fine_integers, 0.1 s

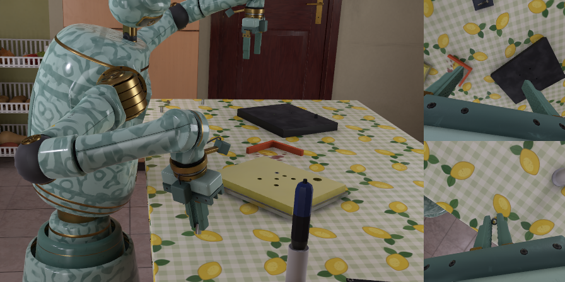R 280 -552 110, 19 20 -96, 74 -67 1, 11. L 563 378 291, 0 0 -100, 49 87 0, 110. Base. Camera 145 -1588 617, 14 94 -31, 99 -13 4
27958,-55179,10967,-27501,-12193,-3896,1098,56251,37827,29080,8024,30363,54,11000,0,0,0

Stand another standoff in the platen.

29900,-52768,12717,-27359,-12128,-4235,0,56286,37833,29043,8025,30365,42,11000,-17,16,-1
